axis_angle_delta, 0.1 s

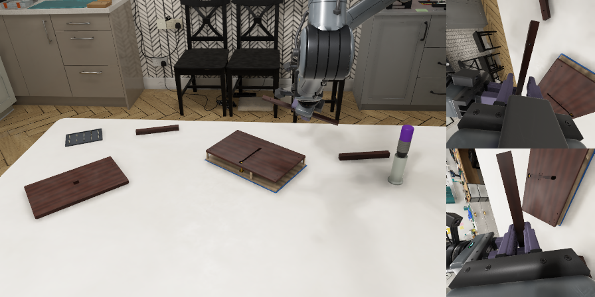R 233 36 220, -14 74 -66, 36 -58 -72, 18. L 190 31 211, 36 -58 -73, -13 74 -66, 31. Base. Camera -450 999 812, 62 -57 -54, -69 -72 -5

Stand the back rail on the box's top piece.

right position: 0.0 0.0 0.0; gripper: 0.0
left position: 0.0 0.0 0.0; gripper: 0.0
base: 0.0 0.0 0.0
